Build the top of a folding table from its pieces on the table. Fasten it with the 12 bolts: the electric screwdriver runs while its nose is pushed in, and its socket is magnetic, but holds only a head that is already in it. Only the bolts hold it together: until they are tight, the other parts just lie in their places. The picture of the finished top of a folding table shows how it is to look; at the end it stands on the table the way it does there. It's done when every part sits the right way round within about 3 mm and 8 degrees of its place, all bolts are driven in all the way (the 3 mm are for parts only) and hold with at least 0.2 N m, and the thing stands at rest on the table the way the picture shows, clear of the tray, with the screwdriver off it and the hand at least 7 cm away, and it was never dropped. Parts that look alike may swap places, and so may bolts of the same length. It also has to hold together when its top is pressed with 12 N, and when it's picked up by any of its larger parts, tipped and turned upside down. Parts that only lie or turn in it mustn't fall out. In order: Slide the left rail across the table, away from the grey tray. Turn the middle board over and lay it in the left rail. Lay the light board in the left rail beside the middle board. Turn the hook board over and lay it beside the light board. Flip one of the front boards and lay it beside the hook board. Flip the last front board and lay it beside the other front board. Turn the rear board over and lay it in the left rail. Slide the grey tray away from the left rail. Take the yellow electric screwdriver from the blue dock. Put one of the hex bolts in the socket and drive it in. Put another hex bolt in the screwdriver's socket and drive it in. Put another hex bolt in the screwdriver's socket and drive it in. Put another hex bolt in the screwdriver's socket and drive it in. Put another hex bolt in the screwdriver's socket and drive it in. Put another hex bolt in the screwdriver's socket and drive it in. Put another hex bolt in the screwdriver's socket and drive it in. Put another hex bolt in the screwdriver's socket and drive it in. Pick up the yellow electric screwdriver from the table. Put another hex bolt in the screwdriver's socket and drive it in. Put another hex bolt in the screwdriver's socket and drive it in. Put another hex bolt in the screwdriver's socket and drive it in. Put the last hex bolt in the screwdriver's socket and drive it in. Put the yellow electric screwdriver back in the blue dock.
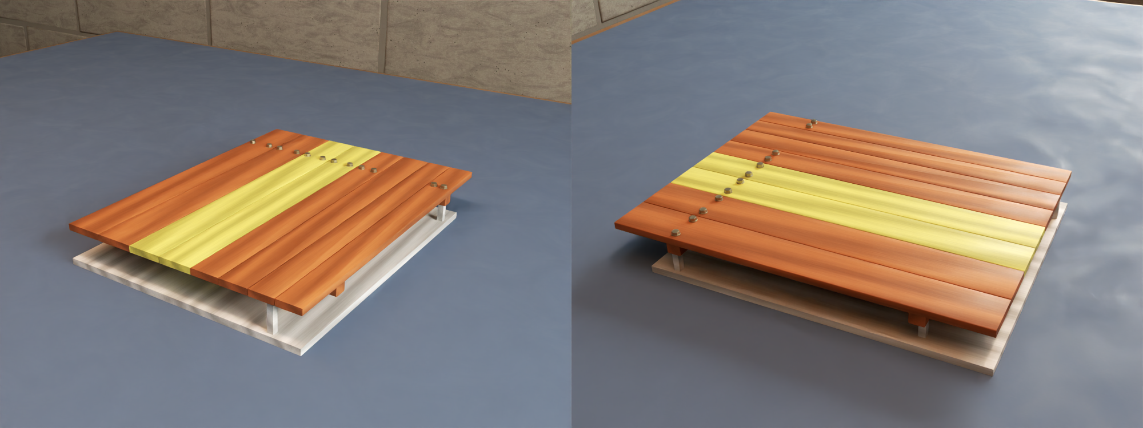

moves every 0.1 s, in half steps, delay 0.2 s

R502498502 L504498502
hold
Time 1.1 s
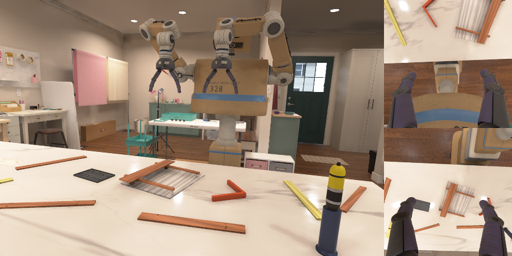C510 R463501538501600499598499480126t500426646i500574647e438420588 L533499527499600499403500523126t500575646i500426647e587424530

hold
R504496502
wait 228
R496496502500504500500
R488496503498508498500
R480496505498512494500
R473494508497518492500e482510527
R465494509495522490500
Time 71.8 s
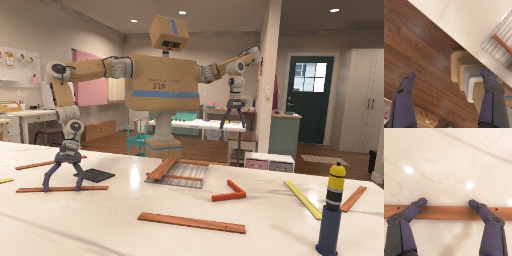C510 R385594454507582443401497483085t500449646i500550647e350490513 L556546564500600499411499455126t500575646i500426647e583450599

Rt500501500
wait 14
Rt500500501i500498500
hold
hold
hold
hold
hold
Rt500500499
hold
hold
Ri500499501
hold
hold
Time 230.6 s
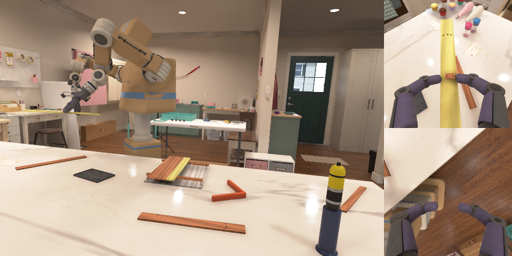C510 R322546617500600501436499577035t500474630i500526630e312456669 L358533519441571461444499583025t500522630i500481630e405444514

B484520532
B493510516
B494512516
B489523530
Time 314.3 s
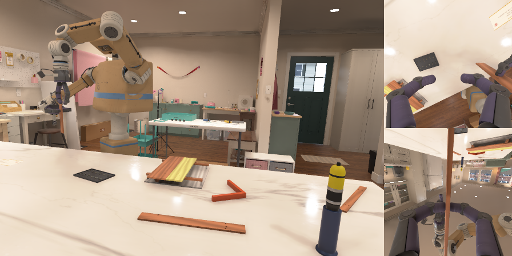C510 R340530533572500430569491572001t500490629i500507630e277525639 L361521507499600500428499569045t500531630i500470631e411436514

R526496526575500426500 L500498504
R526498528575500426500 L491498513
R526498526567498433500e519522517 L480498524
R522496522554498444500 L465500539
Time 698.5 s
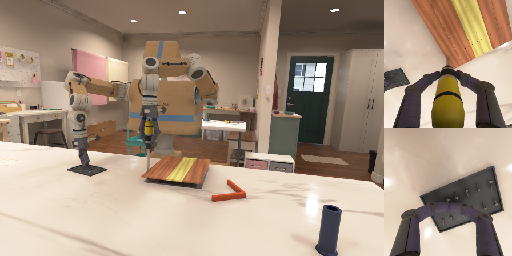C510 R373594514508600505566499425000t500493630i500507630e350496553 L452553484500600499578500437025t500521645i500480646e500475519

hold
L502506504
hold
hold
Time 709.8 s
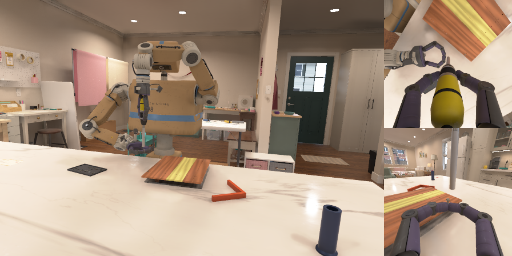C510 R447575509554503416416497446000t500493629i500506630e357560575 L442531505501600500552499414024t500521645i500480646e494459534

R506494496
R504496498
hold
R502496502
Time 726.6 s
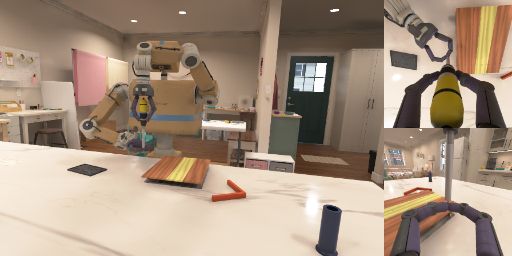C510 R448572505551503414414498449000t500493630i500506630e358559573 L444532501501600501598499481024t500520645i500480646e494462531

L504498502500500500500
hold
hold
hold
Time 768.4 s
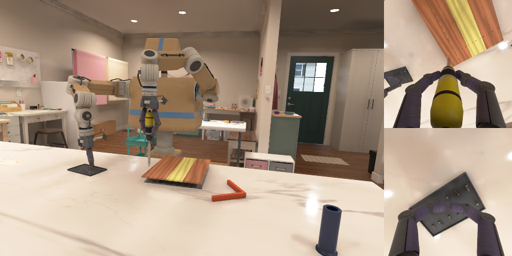C510 R382591511509600504552499415005t500489630i500510630e354501550 L453544483501600503578501437025t500522645i500480646e496468523

Le487518511
Le487518511
Le487518511
hold
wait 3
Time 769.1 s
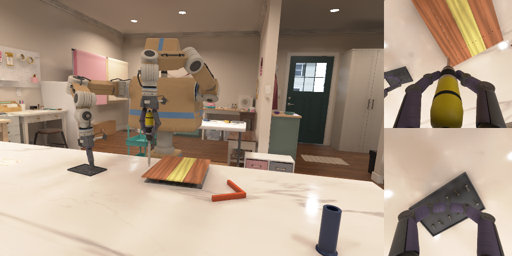C510 R382591511509600504552499415005t500489630i500510630e354501550 L453544483501600503578501437025t500522645i500480646e496468523

hold
hold
hold
hold
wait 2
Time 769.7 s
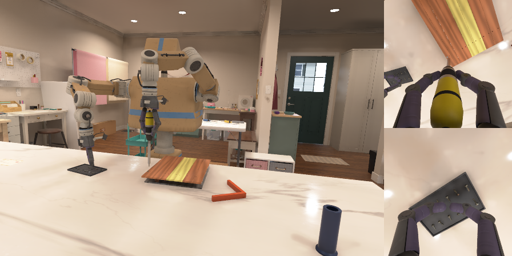C510 R382591511509600504552499415005t500489630i500510630e354501550 L453544483501600503578501437025t500522645i500480646e496468523

hold
hold
hold
hold
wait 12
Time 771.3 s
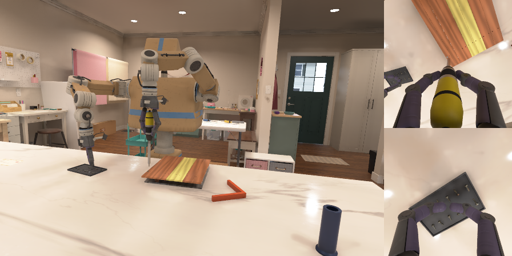C510 R382591511509600504552499415005t500489630i500510630e354501550 L453544483501600503578501437025t500522645i500480646e496468523

hold
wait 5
R502506502500502500500
R504514500
R506516500500502500500
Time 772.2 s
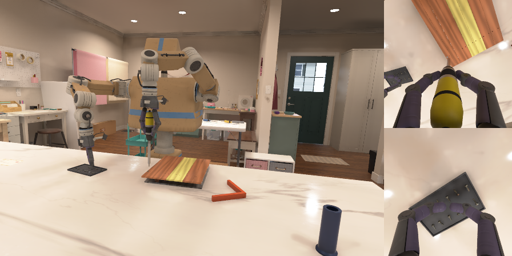C510 R382591511509600504552499415005t500489630i500510630e354501550 L453544483501600503578501437025t500522645i500480646e496468523

R504516502
R502512502
R502508502
hold
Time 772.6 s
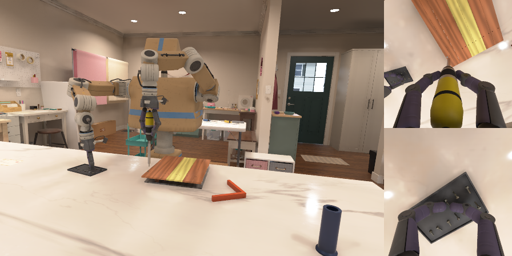C510 R383595511509600504551499414005t500489630i500510630e355503550 L453544483501600503578501437025t500522645i500480646e496468523

R500500502
hold
hold
R502502502t500502500i500497499
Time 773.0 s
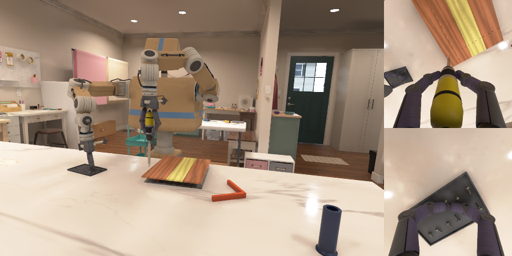C510 R383596510509600504551499414005t500489629i500510630e355504550 L453544483501600503578501437025t500522645i500480646e496468523

R502504502t500504498i500494497
R500504504t500504498i500493497
R500504504t500503499
hold
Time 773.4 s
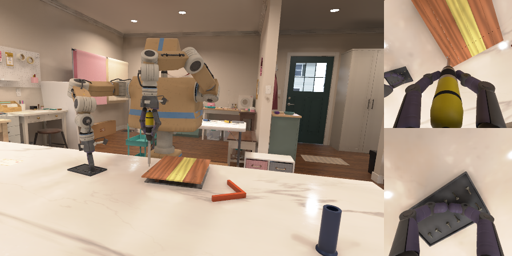C510 R383597510509600504551499414000t500492628i500507628e355504549 L453544483501600503578501437025t500522645i500480646e496468523

Ri500496499
hold
Rt500503500
hold
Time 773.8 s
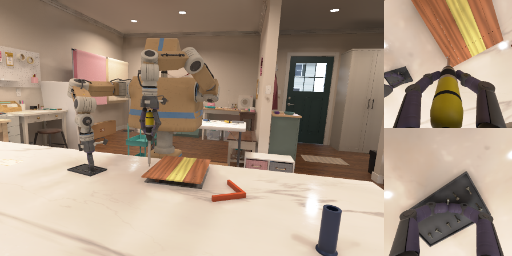C510 R383597510509600504551499414000t500492627i500506628e355505549 L453544483501600503578501437025t500522645i500480646e496468523

hold
Ri500495498
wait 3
Rt500502500i500496499
R500498502
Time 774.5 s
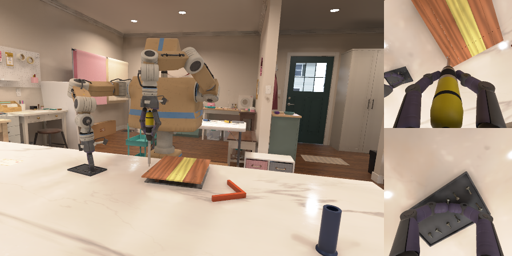C510 R383597510509600504551499414000t500492628i500507628e355505549 L453544483501600503578501437025t500522645i500480646e496468523

R500494502t500501500i500497499
R502488504
R502484504t500502499i500496498
R500486504t500502500i500497499
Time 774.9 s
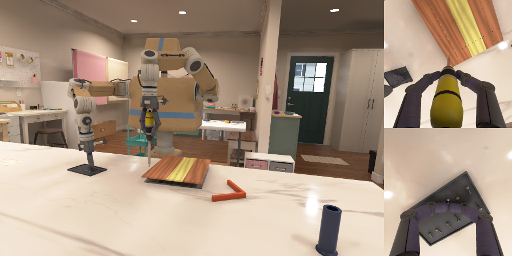C510 R383597510509600504551499414000t500492628i500506629e355504549 L453544483501600503578501437025t500522645i500480646e496468523

R500490502
hold
R502496502t500502499i500496498
hold
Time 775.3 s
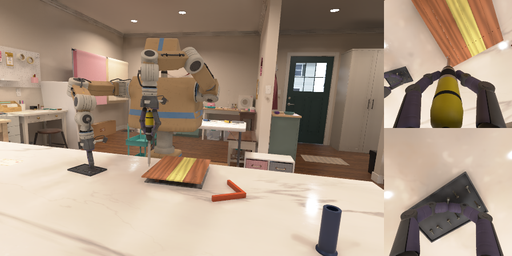C510 R383595511509600504551499414000t500493629i500506629e354503550 L453544483501600503578501437025t500522645i500480646e496468523

hold
hold
hold
hold
hold
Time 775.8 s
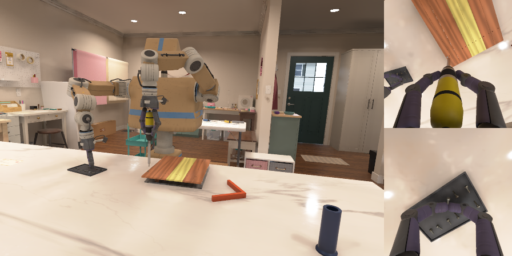C510 R383594510509600504551499414000t500493629i500506630e355503550 L453544483501600503578501437025t500522645i500480646e496468523

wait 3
R502498504t500504498i500494496
R502504504i500493496
R500508502
R500508502
R502504502
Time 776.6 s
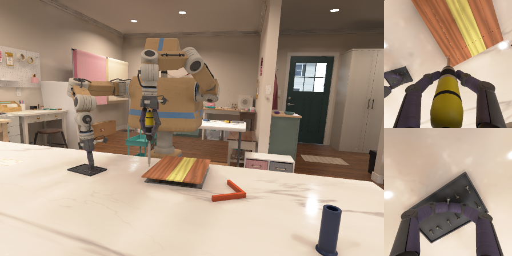C510 R383595511509600504551499414000t500493629i500506630e355503550 L453544483501600503578501437025t500522645i500480646e496468523

hold
Rt500503498i500495497
Rt500501500i500499500
Rt500498500i500502500
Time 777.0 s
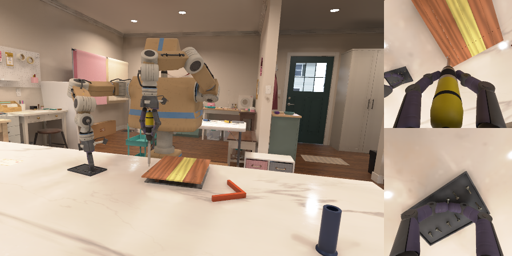C510 R383596510509600504551499414000t500493629i500506630e355504550 L453544483501600503578501437025t500522645i500480646e496468523

Rt500496500i500503500
Ri500503500
Rt500498500
Ri500502500
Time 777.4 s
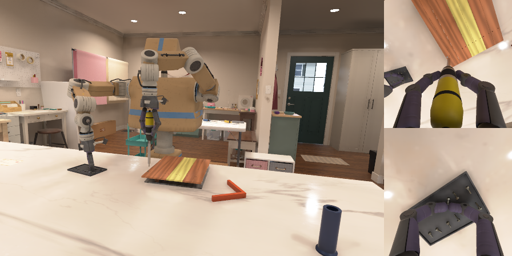C510 R383596510509600504551499414001t500491629i500508630e355504550 L453544483501600503578501437025t500522645i500480646e496468523

hold
R502496504
hold
R504498504
hold
R504500504
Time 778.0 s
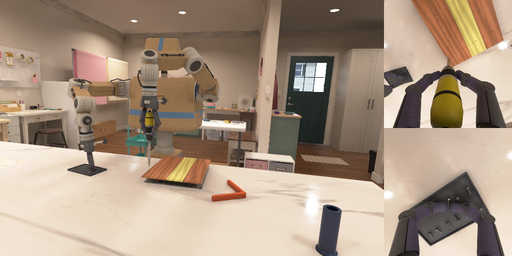C510 R383596511509600504551499414004t500490629i500510630e355504550 L453544483501600503578501437025t500522645i500480646e496468523

R502502504t500502500i500497499
Rt500504499i500494498
R500504504i500494497
Rt500503499i500495498
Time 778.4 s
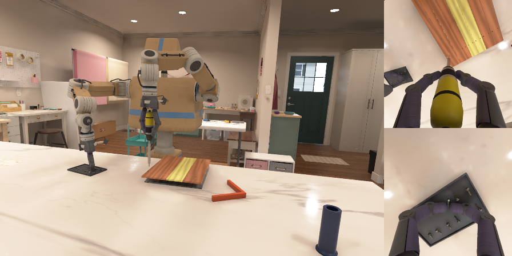C510 R383597511509600504551499414001t500491628i500509629e355505550 L453544483501600503578501437025t500522645i500480646e496468523

Ri500495498
hold
hold
hold
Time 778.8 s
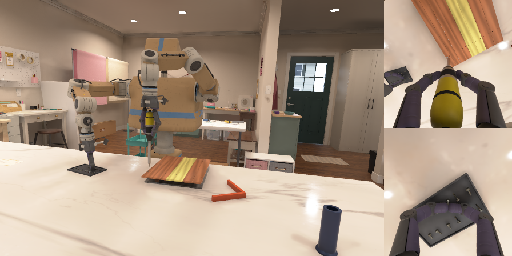C510 R383597511509600504551499414000t500492628i500507628e355505550 L453544483501600503578501437025t500522645i500480646e496468523

hold
hold
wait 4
R500500502t500502500i500496499
R502496502i500497499
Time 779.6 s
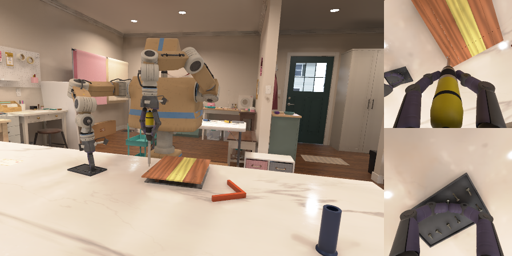C510 R383597511509600504551499414000t500492628i500507628e355505550 L453544483501600503578501437025t500522645i500480646e496468523

R502492504
R502486504
R500484502i500497499
R502486502
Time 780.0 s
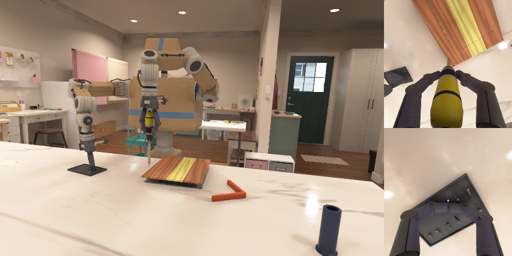C510 R383596511509600504551499414000t500493628i500507629e355505550 L453544483501600503578501437025t500522645i500480646e496468523

Rt500502500
hold
Ri500496498
Rt500502499
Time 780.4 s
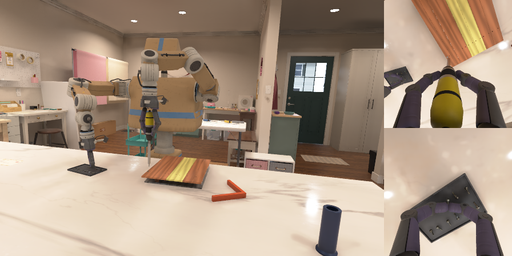C510 R383594511509600504551499414000t500493629i500507630e355503550 L453544483501600503578501437025t500522645i500480646e496468523

hold
hold
hold
hold
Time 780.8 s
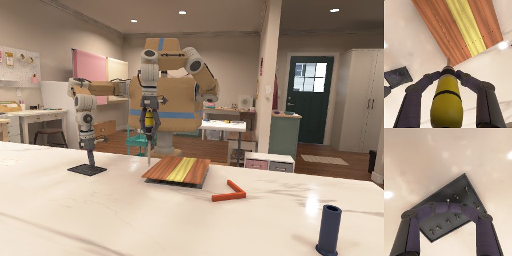C510 R383594511509600504551499414000t500493629i500507630e355503550 L453544483501600503578501437025t500522645i500480646e496468523

hold
hold
hold
hold
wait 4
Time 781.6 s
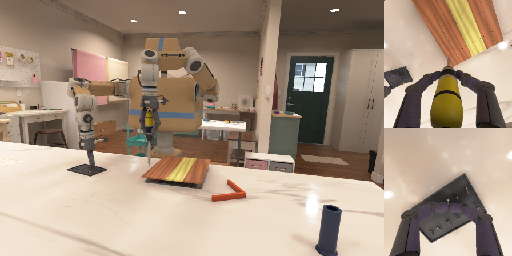C510 R383594511509600504551499414000t500493629i500507630e355503550 L453544483501600503578501437025t500522645i500480646e496468523

hold
hold
hold
hold
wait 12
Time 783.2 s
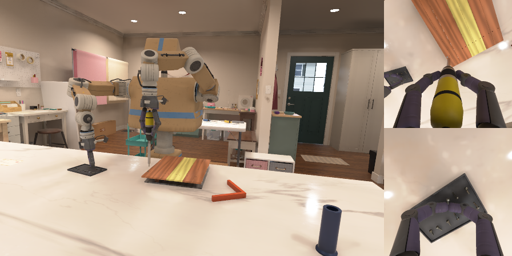C510 R383594511509600504551499414000t500493629i500507630e355503550 L453544483501600503578501437025t500522645i500480646e496468523

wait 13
L504502504
L506508506
L508514505
L511518507
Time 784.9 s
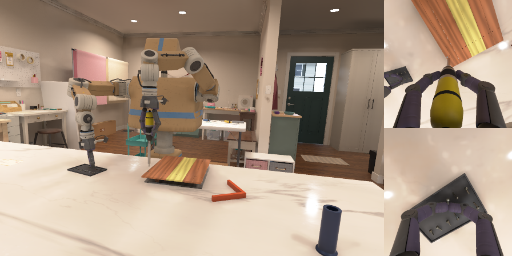C510 R383594511509600504551499414000t500493629i500507630e355503550 L453544483501600503578501437025t500522645i500480646e497468523

L509514507
L504508506
L502504504
hold
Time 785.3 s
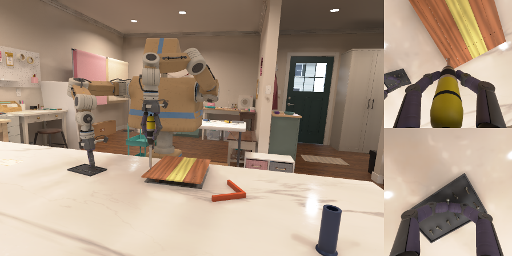C510 R383594511509600504551499414000t500493629i500507630e355503550 L455548483501600503578501437025t500522645i500480646e499469521

hold
hold
hold
hold
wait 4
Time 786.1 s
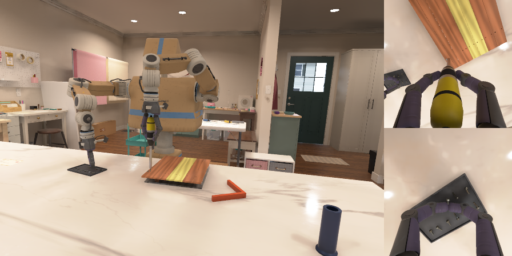C510 R383594511509600504551499414000t500493629i500507630e355503550 L455549483501600503578501437025t500522645i500480646e499470520

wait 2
L502498504
L502500504
L504500504
L504498502
hold
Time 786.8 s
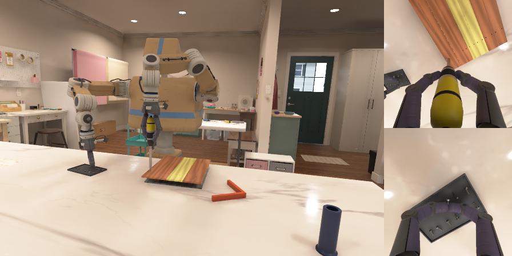C510 R383594511509600504551499414000t500493629i500507630e355503550 L455550484501600503578501437025t500522645i500480646e499470520

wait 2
L504496504
hold
L504498506
L502498506
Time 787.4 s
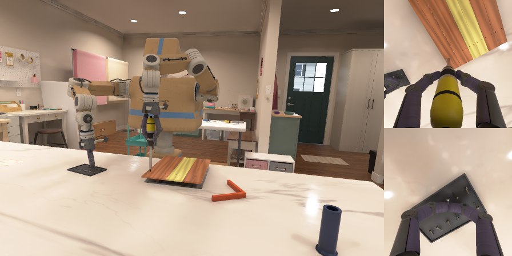C510 R383594511509600504551499414000t500493629i500507630e355503550 L455550483501600503578501437025t500522645i500480646e500470520

hold
L500496504
hold
L500496502
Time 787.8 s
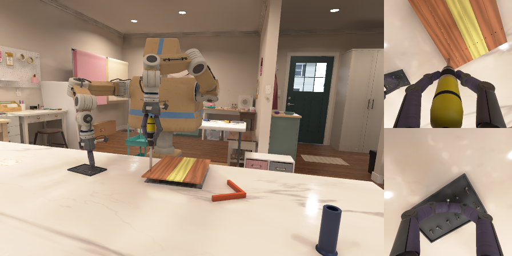C510 R383594511509600504551499414000t500493629i500507630e355503550 L455550484501600503578501437025t500522645i500480646e500470520

hold
L502498502
L504498502
L504496502
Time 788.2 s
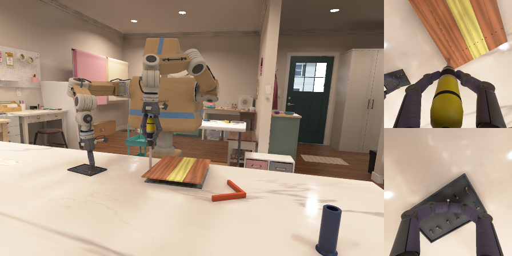C510 R383594511509600504551499414000t500493629i500507630e355503550 L454550484501600503578501437025t500522645i500480646e499470520

L504496502
hold
L504498504
L502500506
hold
